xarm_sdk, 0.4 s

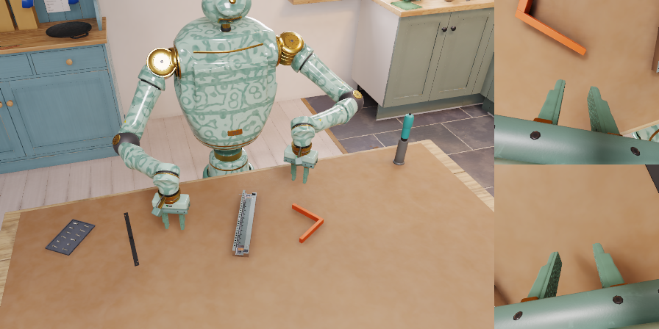R 486 -295 73, 0 0 -100, -37 -93 -1, 43. L 421 170 119, 1 0 -100, -65 -76 -1, 31. Base. Camera 1578 -330 1108, -78 21 -60, 27 96 -1
right.set_servo_cartesian([486.2, -295.3, 73.0, -179.7, -0.1, -21.4])
right.set_gripper_position(329)
left.set_servo_cartesian([421.0, 170.2, 119.3, -179.5, -0.2, -40.5])
left.set_gripper_position(241)
base.move(0.0, 0.0, 0.0)

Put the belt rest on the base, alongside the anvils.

right.set_servo_cartesian([458.1, -365.0, 72.3, -179.7, -0.1, -50.6])
left.set_servo_cartesian([421.0, 170.3, 119.3, -179.5, -0.2, -40.5])
